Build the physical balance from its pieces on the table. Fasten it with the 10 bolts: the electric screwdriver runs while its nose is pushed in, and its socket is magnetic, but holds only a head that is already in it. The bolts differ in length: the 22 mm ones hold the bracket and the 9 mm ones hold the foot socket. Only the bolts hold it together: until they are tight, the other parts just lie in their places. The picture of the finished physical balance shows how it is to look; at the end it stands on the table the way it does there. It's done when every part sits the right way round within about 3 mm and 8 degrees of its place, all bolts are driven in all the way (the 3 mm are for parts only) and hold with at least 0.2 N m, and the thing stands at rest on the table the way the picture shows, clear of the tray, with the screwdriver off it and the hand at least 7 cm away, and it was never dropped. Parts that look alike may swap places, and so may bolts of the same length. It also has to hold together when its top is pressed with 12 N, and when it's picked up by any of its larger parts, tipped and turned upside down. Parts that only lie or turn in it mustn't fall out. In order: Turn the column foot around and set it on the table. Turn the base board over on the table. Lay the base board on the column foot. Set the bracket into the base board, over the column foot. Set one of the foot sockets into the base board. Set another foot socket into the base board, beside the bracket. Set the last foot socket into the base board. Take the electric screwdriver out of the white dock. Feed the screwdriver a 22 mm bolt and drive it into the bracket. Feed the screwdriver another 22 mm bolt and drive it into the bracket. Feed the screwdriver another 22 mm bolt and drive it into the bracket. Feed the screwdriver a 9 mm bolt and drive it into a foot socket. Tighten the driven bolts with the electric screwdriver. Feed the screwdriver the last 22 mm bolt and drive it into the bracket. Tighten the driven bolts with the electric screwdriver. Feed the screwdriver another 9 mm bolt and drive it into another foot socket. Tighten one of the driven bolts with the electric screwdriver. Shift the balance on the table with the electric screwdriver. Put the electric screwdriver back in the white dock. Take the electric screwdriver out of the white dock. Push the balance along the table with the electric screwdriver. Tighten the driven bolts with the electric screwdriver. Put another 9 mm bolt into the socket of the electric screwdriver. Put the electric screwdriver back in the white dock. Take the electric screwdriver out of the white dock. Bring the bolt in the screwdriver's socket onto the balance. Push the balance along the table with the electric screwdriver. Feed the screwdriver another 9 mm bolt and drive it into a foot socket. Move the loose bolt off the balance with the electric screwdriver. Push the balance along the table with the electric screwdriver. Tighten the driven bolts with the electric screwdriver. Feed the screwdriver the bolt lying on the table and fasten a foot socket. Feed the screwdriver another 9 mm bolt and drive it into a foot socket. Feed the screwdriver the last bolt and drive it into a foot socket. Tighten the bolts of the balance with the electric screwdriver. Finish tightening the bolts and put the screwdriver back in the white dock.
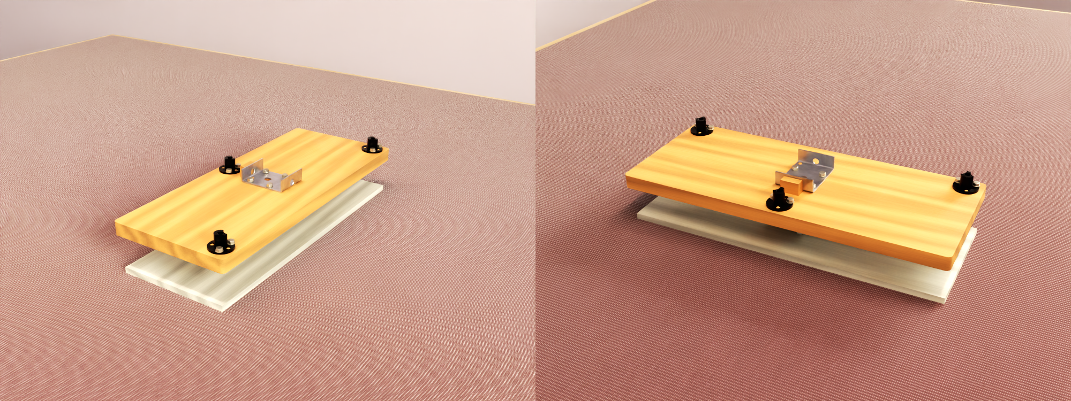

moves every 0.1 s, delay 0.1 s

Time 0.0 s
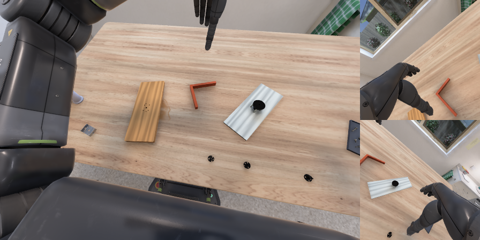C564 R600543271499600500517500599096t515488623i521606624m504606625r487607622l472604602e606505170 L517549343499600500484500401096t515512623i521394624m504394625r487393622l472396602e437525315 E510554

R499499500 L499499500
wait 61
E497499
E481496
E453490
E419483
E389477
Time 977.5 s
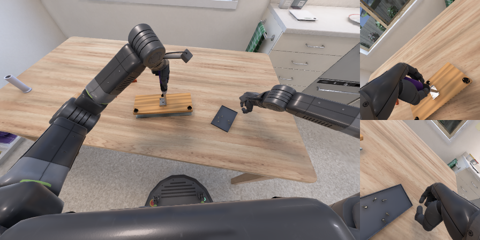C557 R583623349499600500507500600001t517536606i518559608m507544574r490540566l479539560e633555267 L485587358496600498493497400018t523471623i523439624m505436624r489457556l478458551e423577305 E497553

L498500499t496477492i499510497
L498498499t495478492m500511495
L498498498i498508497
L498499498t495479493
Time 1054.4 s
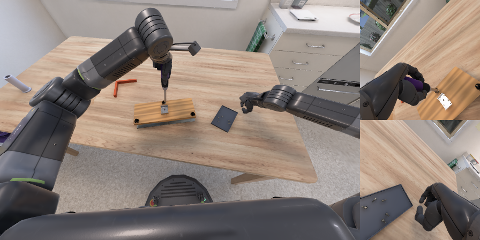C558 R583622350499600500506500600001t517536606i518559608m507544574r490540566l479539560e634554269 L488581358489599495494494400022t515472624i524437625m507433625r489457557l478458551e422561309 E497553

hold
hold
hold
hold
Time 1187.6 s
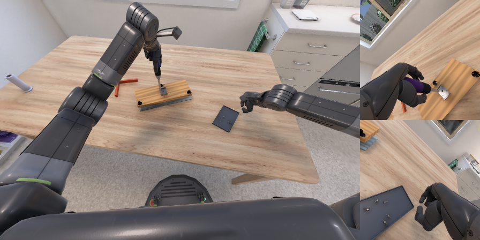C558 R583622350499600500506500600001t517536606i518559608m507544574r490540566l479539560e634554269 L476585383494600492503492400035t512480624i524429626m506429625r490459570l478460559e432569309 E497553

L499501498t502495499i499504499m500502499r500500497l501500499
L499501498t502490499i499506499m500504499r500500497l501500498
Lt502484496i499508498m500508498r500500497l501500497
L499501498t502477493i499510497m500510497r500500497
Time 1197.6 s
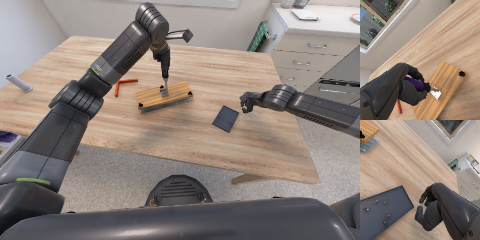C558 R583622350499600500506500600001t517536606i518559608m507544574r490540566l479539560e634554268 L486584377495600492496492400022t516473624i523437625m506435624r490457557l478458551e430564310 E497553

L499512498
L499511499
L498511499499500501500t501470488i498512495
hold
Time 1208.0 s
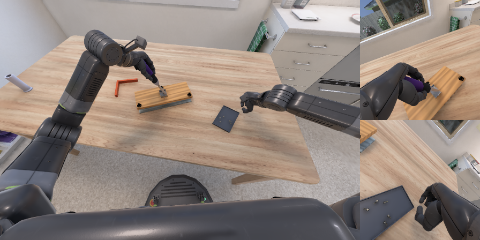C558 R584622350499600500506500600001t517536606i518559608m507544574r490540566l479539560e635554268 L470585370533594505496506400022t515474624i523437625m506435625r490457556l478458551e408584293 E497553

L499488499
L499492499
L499497499
hold
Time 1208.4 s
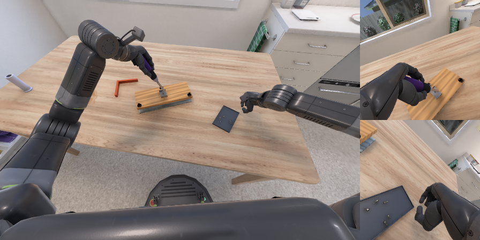C558 R584622350499600500506500600001t517536606i518559608m507544574r490540566l479539560e635554268 L469580370533594504496506400022t515474624i523437625m506435625r490457556l478458551e408582295 E497553

hold
hold
hold
hold
hold
hold
hold
hold
hold
hold
hold
hold
hold
hold
hold
hold
hold
hold
hold
hold
hold
hold
hold
Lt500478493
hold
hold
hold
hold
hold
hold
hold
hold
hold
hold
hold
hold
hold
hold
hold
hold
hold
hold
hold
hold
hold
hold
hold
hold
hold
hold
hold
hold
hold
Lm500512495
hold
hold
hold
Li498511496
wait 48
B497497503
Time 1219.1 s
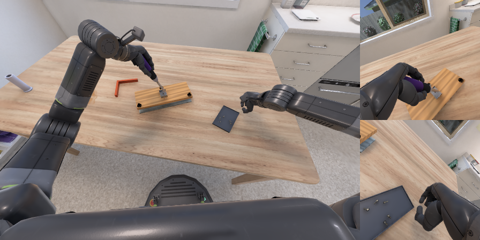C558 R584622350499600500506500600001t517536606i518559608m507544574r490540566l479539560e635554268 L469580370533594504496506400022t515474624i523438625m506435625r490457556l478458551e408582295 E497553

B489490508
B483483513
B484484512
hold
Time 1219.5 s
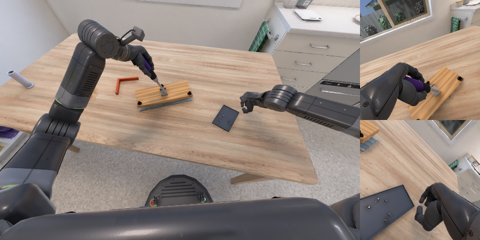C558 R580623346499600500505500600001t517536606i518559608m507544574r490540566l479539560e633555265 L466582365533594505497506400022t515474624i523438625m506435625r490457556l478458551e406583289 E497553

hold
hold
hold
hold
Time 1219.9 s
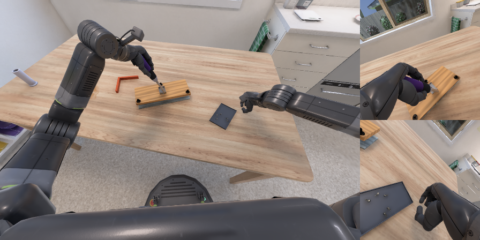C558 R578625347499600500507500600001t517536606i518559608m507544574r490540566l479539560e629558265 L464585367533594504496506400022t515474624i523438625m506435625r490457556l478458551e403585292 E497553

hold
hold
hold
hold
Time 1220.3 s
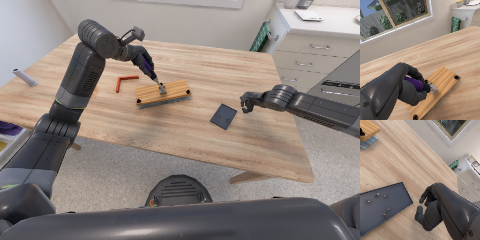C558 R579624349499600500506500600001t517536606i518559608m507544574r490540566l479539560e630557268 L465583369533594505496506400022t515474624i523438625m506435625r490457556l478458551e404584294 E497553

hold
hold
hold
hold
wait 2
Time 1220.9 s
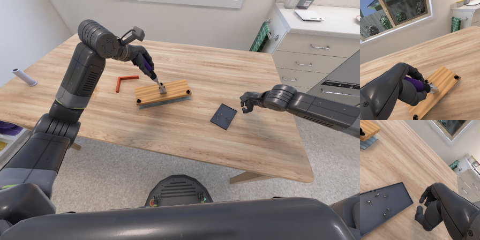C558 R579624350499600500506500600001t517536606i518559608m507544574r490540566l479539560e630557268 L465583369533594504496506400022t515474624i523438625m506435625r490457556l478458551e404584294 E497553

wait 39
Lt501477493
hold
hold
hold
hold
hold
hold
hold
hold
hold
R499499499500499500500
R498499499499497499500
R496498499497493499500
R493497499494488498500
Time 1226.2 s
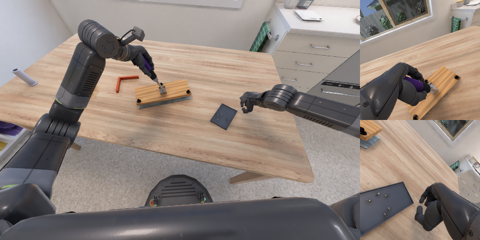C558 R579624349500600499503501600001t517536606i518559608m507544574r490540566l479539560e630557268 L465583369533594504496506400022t515474624i523438625m506435625r490457556l478458551e404584294 E497553

R492497499492483497500
R491498499490478496500
R489498499488475495500
R488497498487473494500
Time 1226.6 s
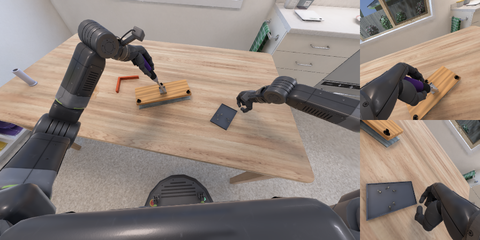C558 R576624349506599488478513597001t517536606i518559608m507544574r490540566l479539560e629556271 L465583369533594504496506400022t515474624i523438625m506435625r490457556l478458551e404584294 E497553

R487497497489472494500
R487498497491472494500
R488499497494472495500
R488500496496471497500e492499513
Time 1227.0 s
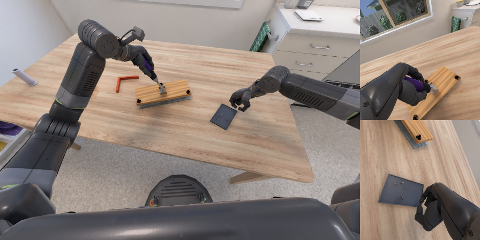C558 R572623348521595478446530578001t517536606i518559608m507544574r490540566l479539560e625556279 L465583369533594504496506400022t515474624i523438625m506435625r490457556l478458551e404584294 E497553

R488501495498470499500
R488501495500469501500
R489502495500469503500
R490502495500469505500
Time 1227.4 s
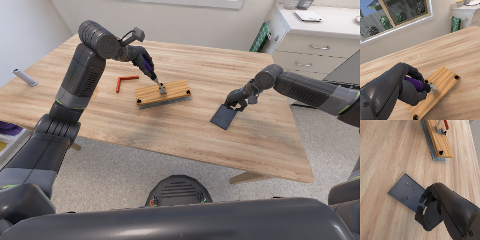C558 R567624347529595487419532549001t517536606i518559608m507544574r490540566l479539560e622557284 L465583369533594504496506400022t515474624i523438625m506435625r490457556l478458551e404584294 E497553

R490503496499470505500
R489503496498470505500
R489503496497470505500e490504513
R489502495496470505500
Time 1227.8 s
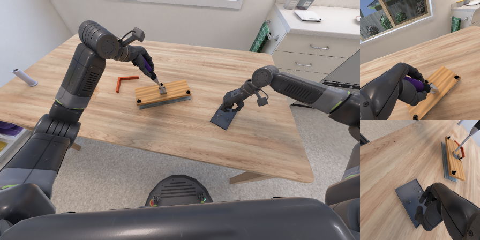C558 R563626346526597497404526510001t517536606i518559608m507544574r490540566l479539560e620559286 L465583369533594504496506400022t515474624i523438625m506435625r490457556l478458551e404584294 E497553

R490502496495470504500
R489502496494470503500
R489501496493470502500
R488501496493470500500
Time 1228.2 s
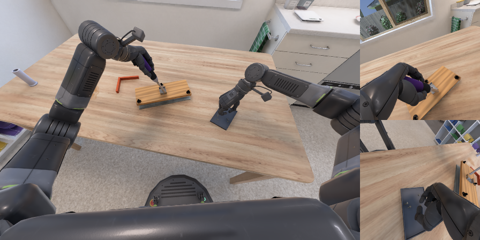C558 R558627344521598499409519463001t517536606i518559608m507544574r490540566l479539560e612562295 L465583369533594504496506400022t515474624i523438625m506435625r490457556l478458551e404584294 E497553

R488501497493470498500e474501525
R489500497493470498500
R489500497493470497500
R489500496493471497500
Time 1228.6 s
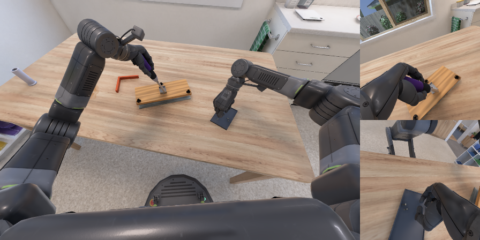C558 R557629339522597499429516431001t517536606i518559608m507544574r490540566l479539560e607563298 L467584365533594504496506400022t515474624i523438625m506435625r490457556l478458551e406585290 E497553

R489501496493471497500
R489501497492471497500
R488500497492471497500e466499518
R489500497492472496500e467493517
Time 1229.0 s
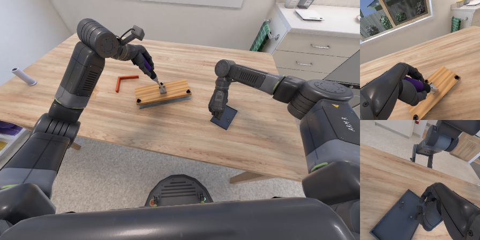C558 R553630338526596499464509407001t517536606i518559608m507544574r490540566l479539560e595565306 L467584365533594505496506400022t515474624i523438625m506435625r490457556l478458551e406585290 E497553

R490500496493474497500e470489515
R492501496494478497500e473489512
R494500497495483498500e478490509
R496500498496489499500
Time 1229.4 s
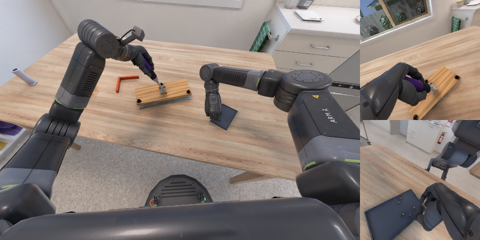C558 R547629341531595500497501400001t517536606i518559608m507544574r490540566l479539560e581560315 L465583369533594504496506400022t515474624i523438625m506435625r490457556l478458551e404584294 E497553

R498499499498493500500e490495504
R499499499
hold
hold
